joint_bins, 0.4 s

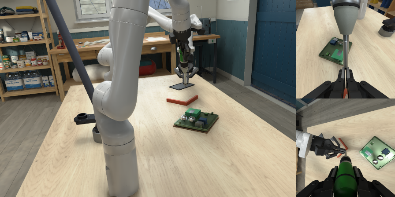R joints 30 18 -24 95 -1 42 -50, 387 109 1064, 18 44 -88, 4 -90 -44, 37. L joints -51 64 -73 104 17 58 89, 424 210 911, -24 -68 -70, -94 34 0, 2. Camera 71 -945 1265, 12 93 -34, 99 -16 -7

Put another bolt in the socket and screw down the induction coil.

128 128 128 128 128 128 128 85 128 130 130 128 129 128 129 0
